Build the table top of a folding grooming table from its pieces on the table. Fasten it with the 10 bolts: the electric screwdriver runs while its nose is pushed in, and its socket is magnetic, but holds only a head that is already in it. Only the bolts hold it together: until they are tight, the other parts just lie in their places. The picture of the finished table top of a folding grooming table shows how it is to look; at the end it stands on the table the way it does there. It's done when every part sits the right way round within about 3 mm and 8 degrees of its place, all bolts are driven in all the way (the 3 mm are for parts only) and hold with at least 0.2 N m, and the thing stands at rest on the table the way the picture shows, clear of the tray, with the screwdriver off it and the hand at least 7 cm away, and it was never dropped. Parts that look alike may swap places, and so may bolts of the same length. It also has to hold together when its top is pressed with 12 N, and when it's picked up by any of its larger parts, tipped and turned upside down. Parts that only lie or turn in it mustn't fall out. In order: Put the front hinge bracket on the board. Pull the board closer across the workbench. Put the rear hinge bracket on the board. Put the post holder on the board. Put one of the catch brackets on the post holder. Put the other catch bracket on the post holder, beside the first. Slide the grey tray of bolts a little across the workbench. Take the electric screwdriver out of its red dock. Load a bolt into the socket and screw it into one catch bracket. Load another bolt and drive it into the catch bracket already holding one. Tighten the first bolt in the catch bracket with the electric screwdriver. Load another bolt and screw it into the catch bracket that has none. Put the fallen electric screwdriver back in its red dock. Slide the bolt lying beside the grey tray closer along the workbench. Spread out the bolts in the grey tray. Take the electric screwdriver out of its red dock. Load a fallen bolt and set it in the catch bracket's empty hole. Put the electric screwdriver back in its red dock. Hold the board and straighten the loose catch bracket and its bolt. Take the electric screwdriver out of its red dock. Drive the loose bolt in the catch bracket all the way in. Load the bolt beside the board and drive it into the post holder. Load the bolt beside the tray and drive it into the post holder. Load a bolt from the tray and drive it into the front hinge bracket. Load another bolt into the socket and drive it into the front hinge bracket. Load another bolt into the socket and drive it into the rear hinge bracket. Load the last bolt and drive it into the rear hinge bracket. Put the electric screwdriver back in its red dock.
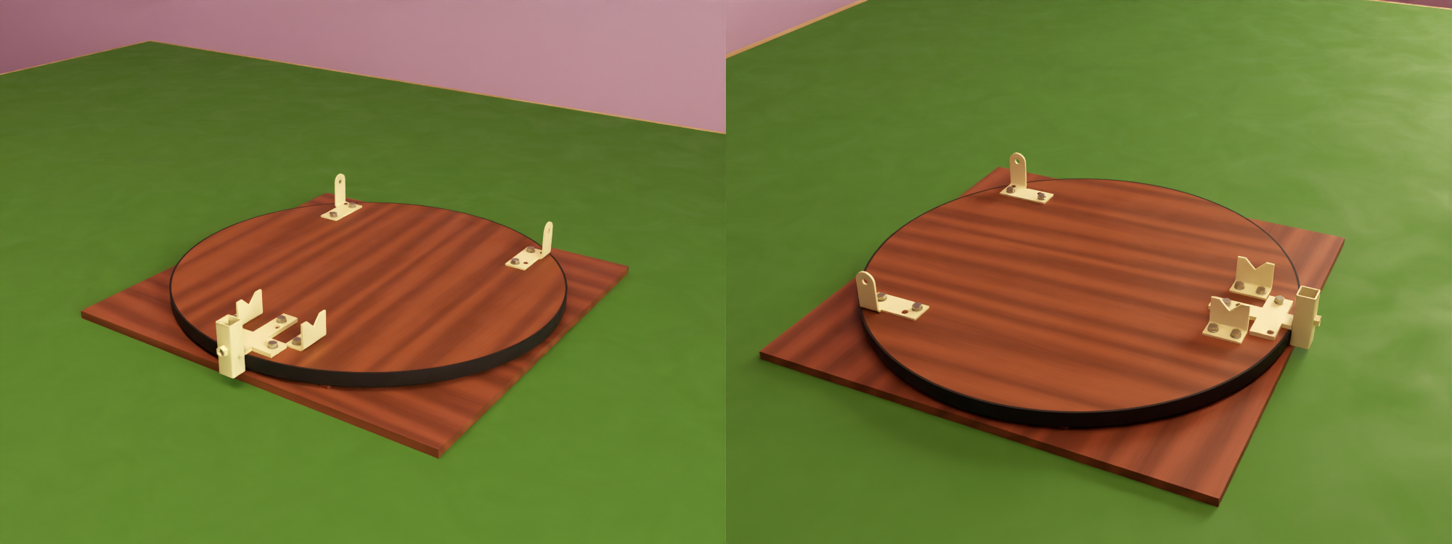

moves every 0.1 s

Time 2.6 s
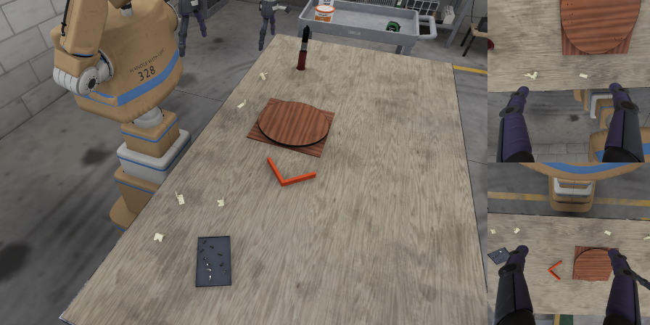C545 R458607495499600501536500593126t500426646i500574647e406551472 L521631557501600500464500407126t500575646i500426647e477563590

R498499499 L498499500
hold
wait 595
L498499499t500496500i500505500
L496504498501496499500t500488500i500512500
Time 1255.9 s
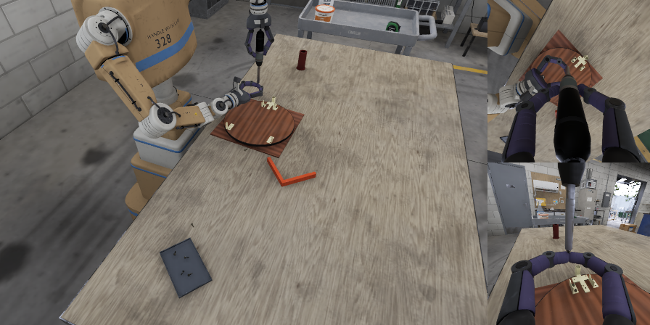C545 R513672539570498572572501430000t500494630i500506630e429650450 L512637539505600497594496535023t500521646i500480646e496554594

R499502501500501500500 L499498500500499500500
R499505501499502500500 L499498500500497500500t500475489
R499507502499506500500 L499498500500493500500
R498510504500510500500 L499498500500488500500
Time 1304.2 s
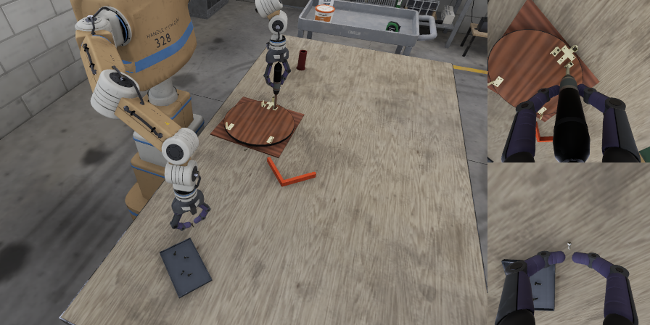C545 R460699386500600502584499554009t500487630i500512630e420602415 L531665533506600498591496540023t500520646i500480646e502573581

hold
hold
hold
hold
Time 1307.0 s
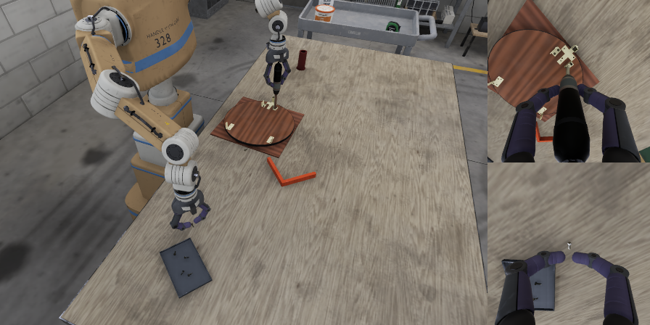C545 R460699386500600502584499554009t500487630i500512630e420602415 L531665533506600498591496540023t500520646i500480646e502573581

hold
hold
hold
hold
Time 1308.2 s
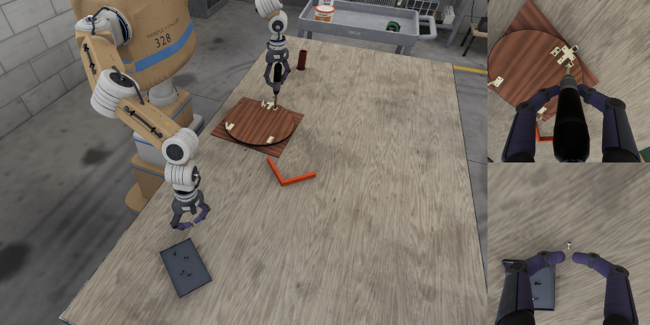C545 R460699386500600502584499554009t500487630i500512630e420602415 L531665533506600498591496540023t500520646i500480646e502573581

hold
hold
hold
hold
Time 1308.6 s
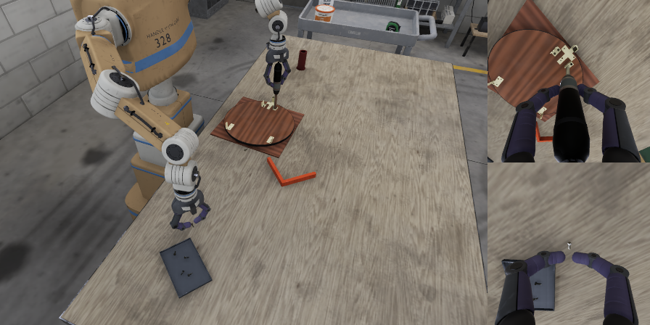C545 R460699386500600502584499554009t500487630i500512630e420602415 L531665533506600498591496540023t500520646i500480646e502573581

L499502502
L499503503
hold
L499502502
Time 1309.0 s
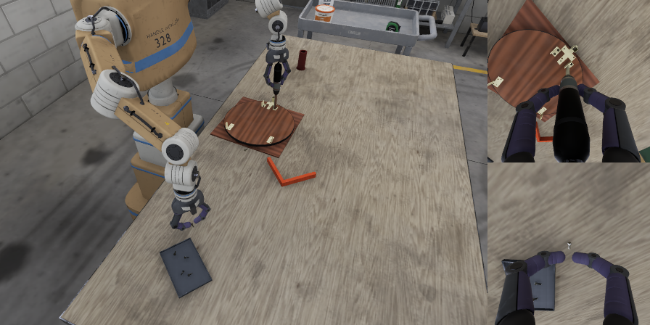C545 R460699386500600502584499554009t500487630i500512630e420602415 L531666533506600498591496540023t500520646i500480646e502573581

hold
hold
hold
hold
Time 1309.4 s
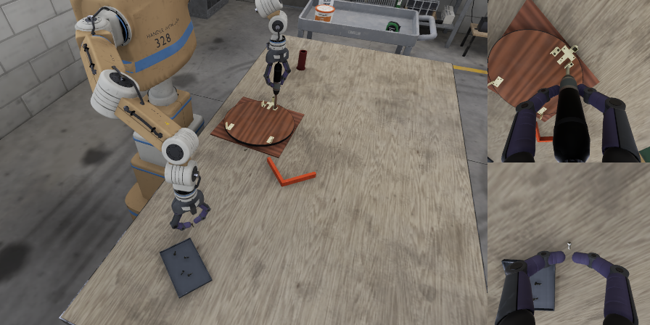C545 R460699386500600502584499554009t500487630i500512630e420602415 L531666533506600498591496540023t500520646i500480646e502573581

L498502502
hold
L499502502
hold
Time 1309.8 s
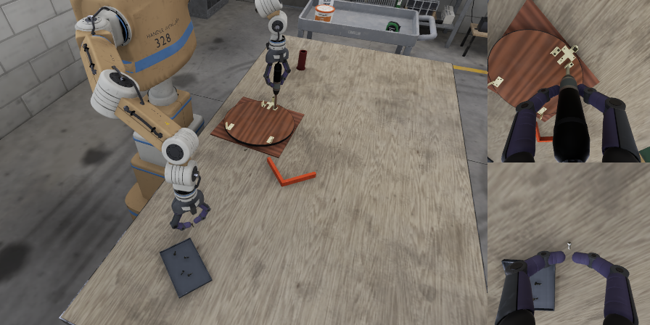C545 R460699386500600502584499554009t500487630i500512630e420602415 L531666533506600498591496540023t500520646i500480646e502573581

hold
hold
hold
hold
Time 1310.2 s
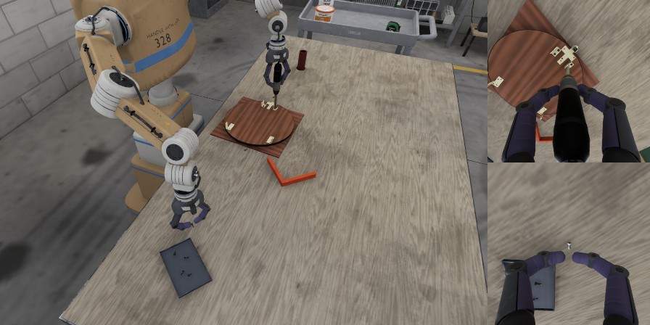C545 R460699386500600502584499554009t500487630i500512630e420602415 L531666533506600498591496540023t500520646i500480646e502573581

hold
hold
hold
hold
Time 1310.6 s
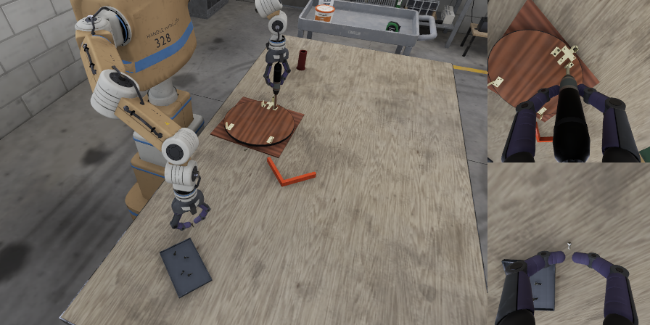C545 R460699386500600502584499554009t500487630i500512630e420602415 L531666533506600498591496540023t500520646i500480646e502573581

hold
hold
hold
hold
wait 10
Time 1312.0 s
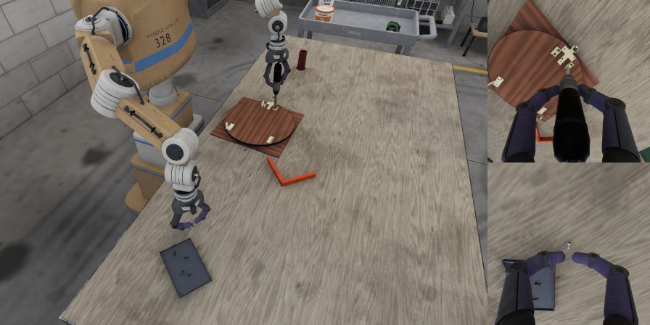C545 R460699386500600502584499554009t500487630i500512630e420602415 L531666533506600498591496540023t500520646i500480646e502574581

hold
hold
hold
hold
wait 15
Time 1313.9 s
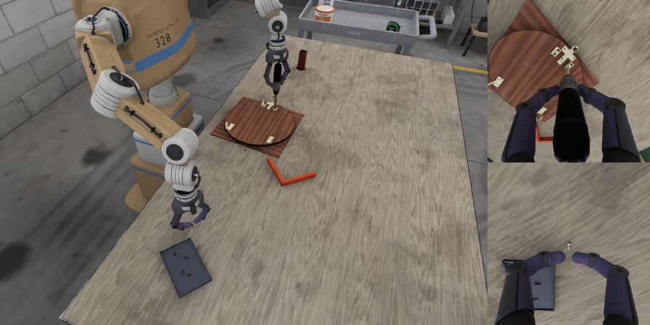C545 R460699386500600502584499554009t500487630i500512630e420602415 L531666533506600498591496540023t500520646i500480646e502574581

hold
hold
hold
hold
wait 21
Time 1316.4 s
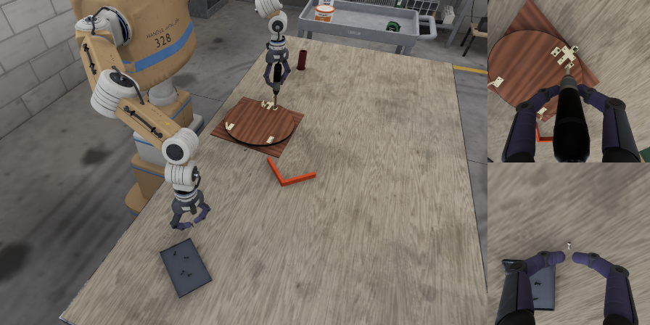C545 R460699386500600502584499554009t500487630i500512630e420602415 L531666533506600498591496540023t500520646i500480646e502574581

hold
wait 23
L499500501
L499498501
L499496501
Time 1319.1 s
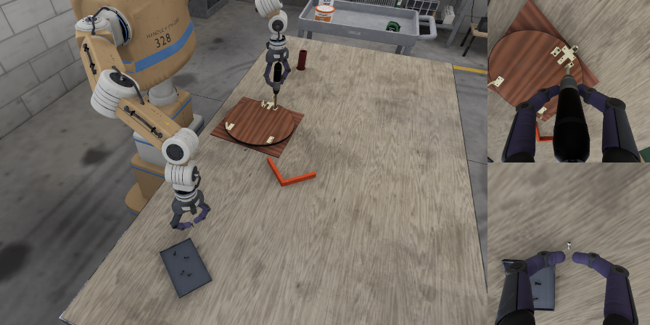C545 R460699386500600502584499554009t500487630i500512630e420602415 L531665533506600498591496540023t500520646i500480646e502573581

L499496501
L500496501
hold
hold
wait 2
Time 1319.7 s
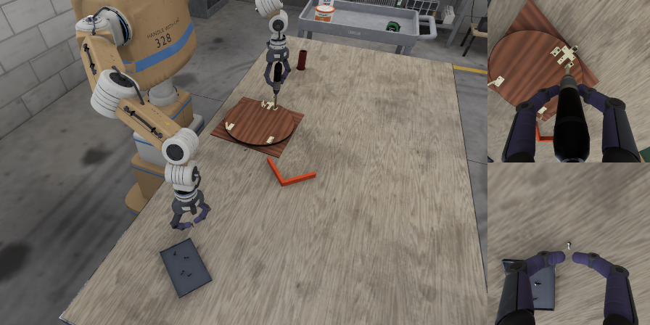C545 R460699386500600502584499554009t500487630i500512630e420602415 L531665533505600498591496540023t500520646i500480646e502573581

hold
hold
hold
hold
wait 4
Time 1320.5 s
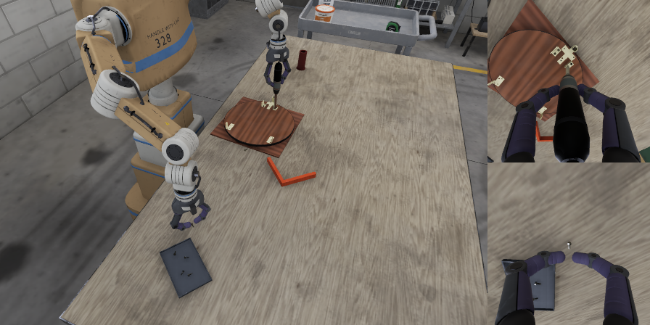C545 R460699386500600502584499554009t500487630i500512630e420602415 L531665533505600498591496540023t500520646i500480646e502573581

hold
hold
hold
hold
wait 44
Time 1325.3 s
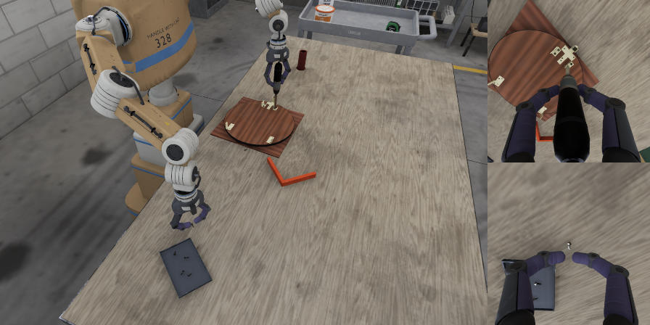C545 R460699386500600502584499554009t500487630i500512630e420602415 L531665533505600498591496540023t500520646i500480646e502573581

hold
hold
hold
hold
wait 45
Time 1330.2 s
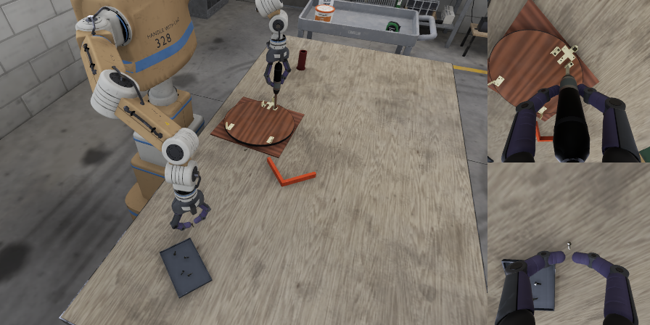C545 R460699386500600502584499554009t500487630i500512630e420602415 L531665533505600498591496540023t500520646i500480646e502573581

hold
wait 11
L498496502
hold
L499495502
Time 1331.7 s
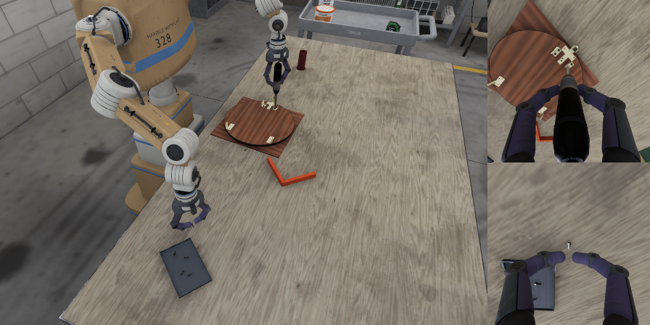C545 R460699386500600502584499554009t500487630i500512630e420602415 L531665533505600498591496540023t500520646i500480646e502573581

hold
L499494502
L499493502
L499493502
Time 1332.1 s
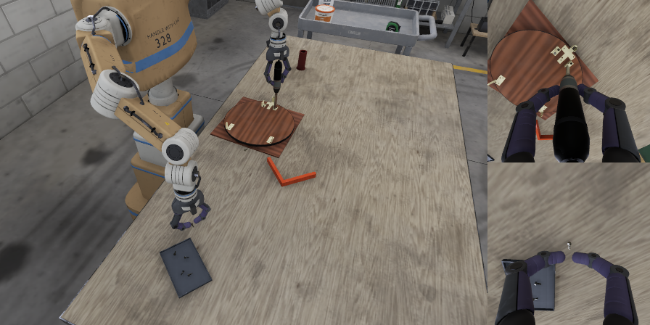C545 R460699386500600502584499554009t500487630i500512630e420602415 L531663533506600498591496540023t500520646i500480646e502572582

L499495502
L499494502
L500491501
L501488499
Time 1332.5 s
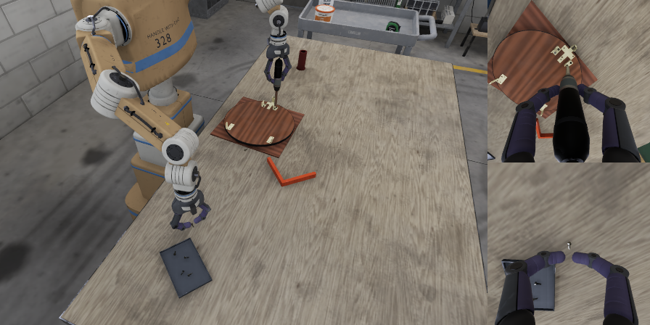C545 R460699386500600502584499554009t500487630i500512630e420602415 L531661533506600498591496540023t500520646i500480646e502571582

L501488497
L500492499
hold
hold
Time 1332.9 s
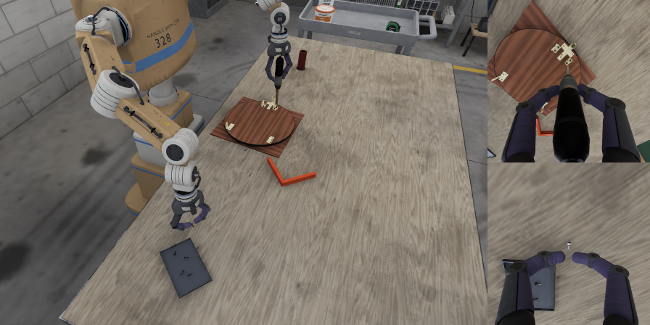C545 R460699386500600502584499554009t500487630i500512630e420602415 L532658532506600498591496540023t500520646i500480646e500570580

hold
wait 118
L499498502500501500500
L499498502500504500500
L500498503499507500500
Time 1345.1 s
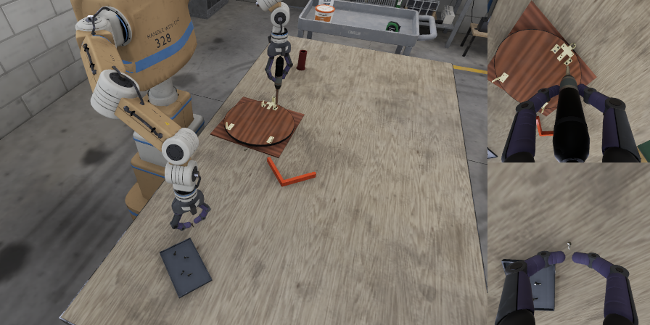C545 R460699386500600502584499554009t500487630i500512630e420602415 L532658532506600498592496539023t500520646i500480646e500570580

L501498505499510501500
L501498507500513501500
L500498507500516500500e502504503
L500498507500516500500
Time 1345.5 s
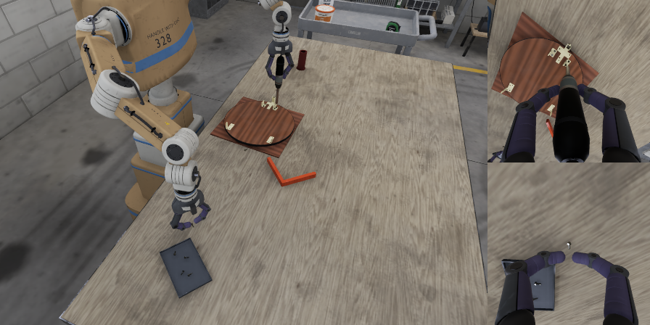C545 R460699386500600502584499554009t500487630i500512630e419603415 L533658534504600496598497519023t500520646i500480646e501570583

L501498506500515500500
L501497505500513500500
L500498504499510500500
L500498504499506500500e503505501
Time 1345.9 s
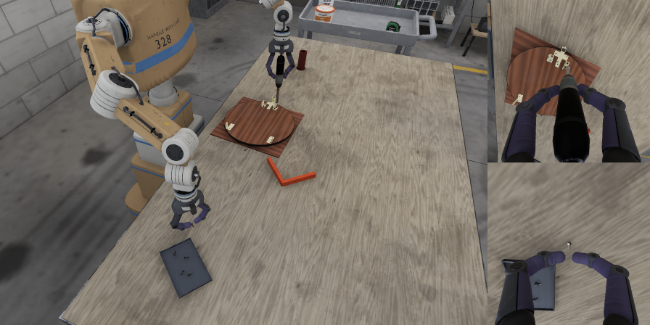C545 R460699386500600502584499554009t500487630i500512630e419603414 L533658535503600496600497501023t500520646i500480646e502569585

hold
hold
hold
hold
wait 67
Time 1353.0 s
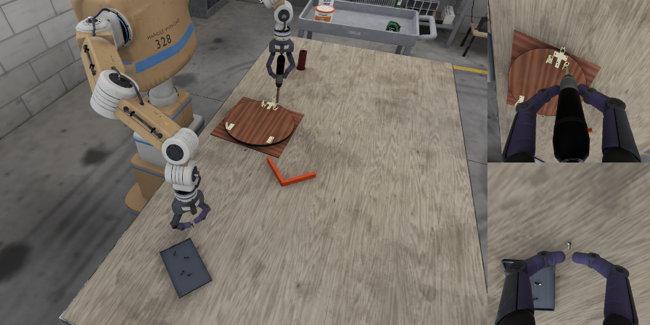C545 R460699386500600502584499554009t500487630i500512630e419603414 L533658536503600495600497498023t500520646i500480646e503570585

L498502503
L497507505
L498508505
L499506503
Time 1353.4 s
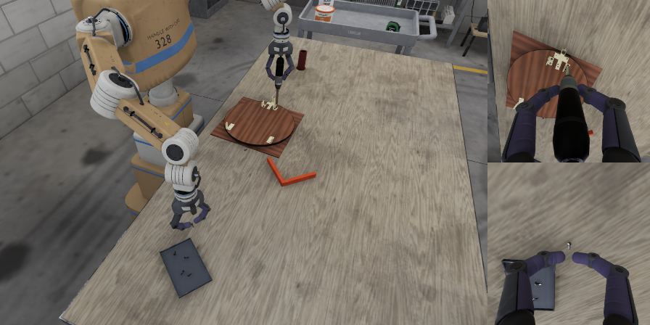C545 R460699386500600502584499554009t500487630i500512630e419603414 L533661537503600495600497498023t500520646i500480646e504571586

L499505502
L499505501
L499504501
L499502501
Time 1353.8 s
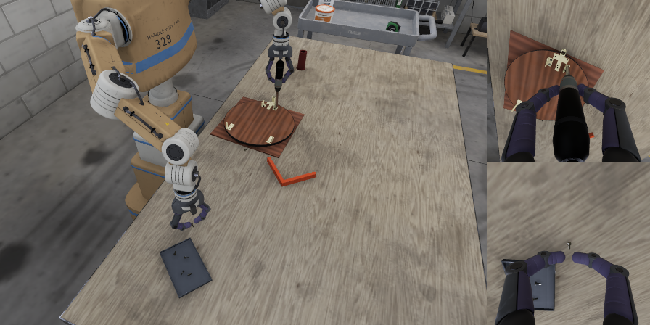C545 R460699386500600502584499554009t500487630i500512630e419603414 L533664536503600495600497498023t500520646i500480646e504573586

L499501502
L499501502
hold
hold
hold
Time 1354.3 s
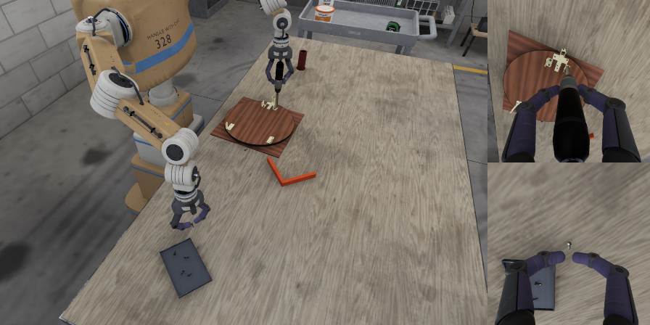C545 R460699386500600502584499554009t500487630i500512630e419603414 L533665536503600495600497498023t500520646i500480646e504574586

hold
hold
hold
hold
hold
hold
hold
hold
L499499502
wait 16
L500499502
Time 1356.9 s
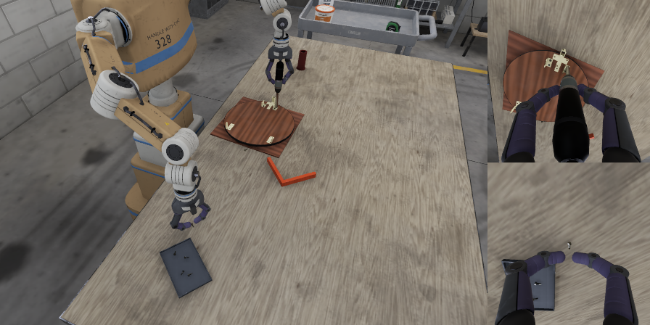C545 R460699386500600502584499554009t500487630i500512630e419603414 L533666536503600495600497498023t500520646i500480646e504574586

hold
L499500501
hold
hold
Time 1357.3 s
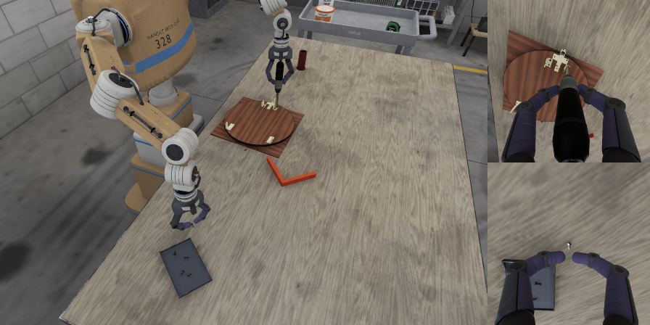C545 R460699386500600502584499554009t500487630i500512630e419603414 L533666536503600495600497498023t500520646i500480646e504574586

hold
hold
L499500502
hold
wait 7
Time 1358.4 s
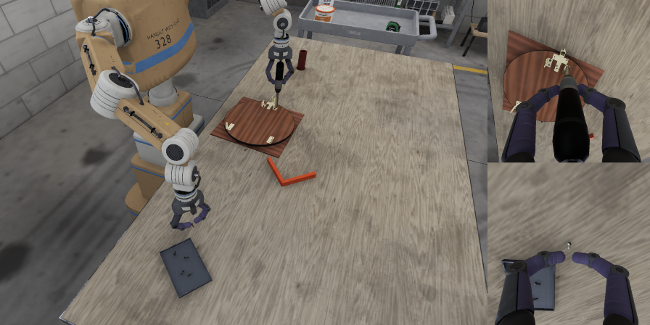C545 R460699386500600502584499554009t500487630i500512630e420603415 L533666536503600495600497498023t500520646i500480646e504574586

hold
hold
hold
hold
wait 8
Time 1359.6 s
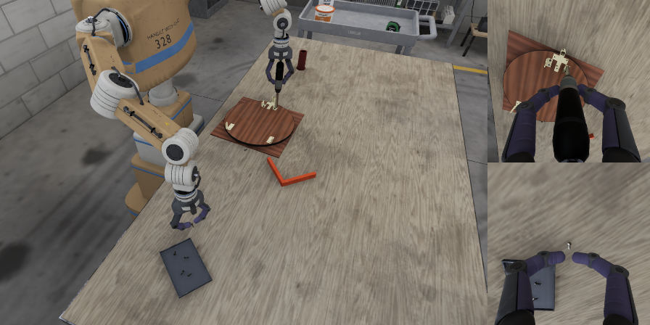C545 R460699386500600502584499554009t500487630i500512630e419603415 L533666536503600495600497498023t500520646i500480646e504574586

hold
hold
hold
hold
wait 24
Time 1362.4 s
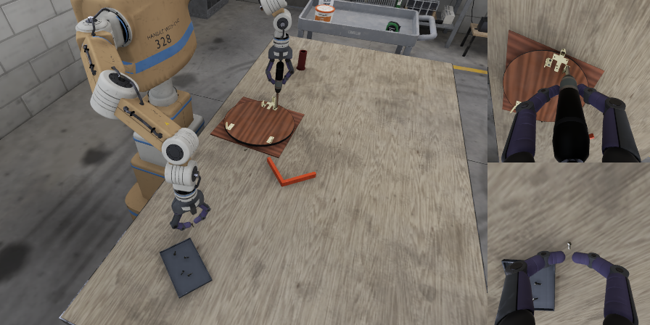C545 R460699386500600502584499554009t500487630i500512630e419603415 L533666536503600495600497498023t500520646i500480646e504574586

hold
hold
hold
hold
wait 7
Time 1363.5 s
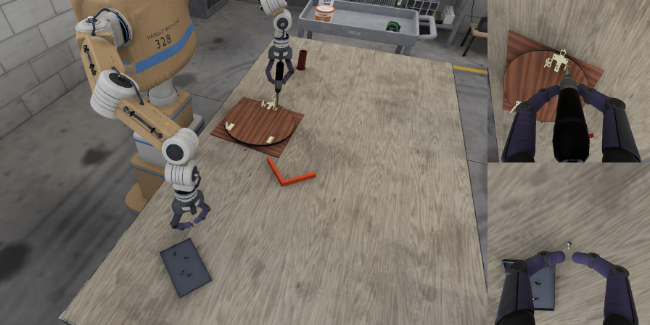C545 R460699386500600502584499554009t500487630i500512630e419603415 L533666536503600495600497498023t500520646i500480646e504574586

hold
hold
hold
hold
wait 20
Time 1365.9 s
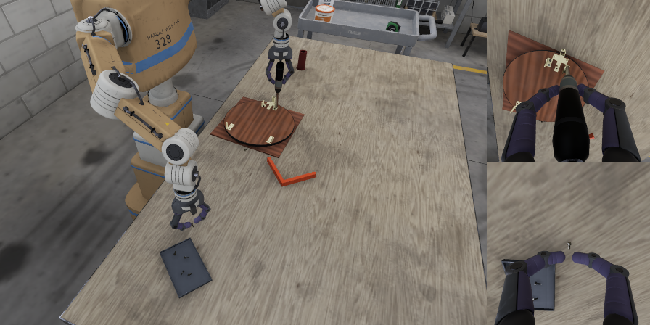C545 R460699386500600502584499554009t500487630i500512630e419603415 L533666536503600495600497498023t500520646i500480646e504574586

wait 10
L499499502
L499499502500496500500
L499499501500492500500
L498499501500491500500i500535481
